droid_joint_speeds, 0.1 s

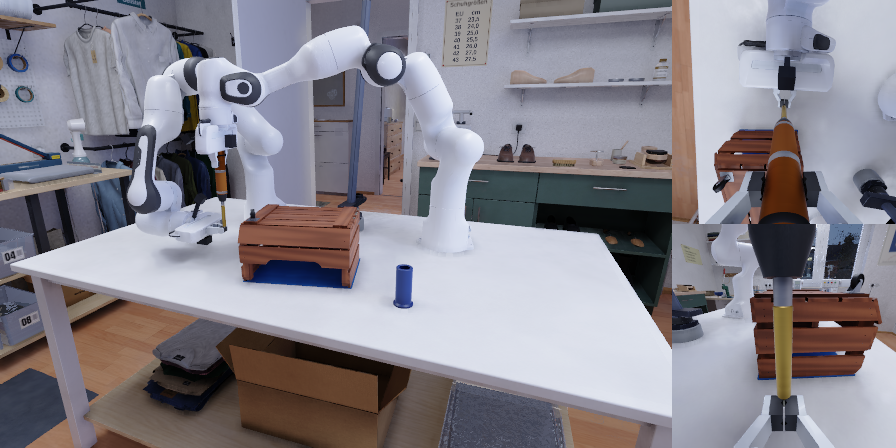R joints -25 34 9 136 61 89 11, 419 -269 93, -17 98 -4, 98 17 0, 2. L joints 55 31 6 80 -3 68 -15, 416 -259 301, 1 -2 -100, -97 -23 -1, 31. Camera 1372 523 468, -88 -38 -29, -39 92 -1

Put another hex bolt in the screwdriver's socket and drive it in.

[0.01, -0.01, 0.00, 0.01, 0.00, -0.02, 0.00, 0.78, 0.00, 0.00, 0.00, 0.00, 0.00, 0.00, 0.00, 1.00]
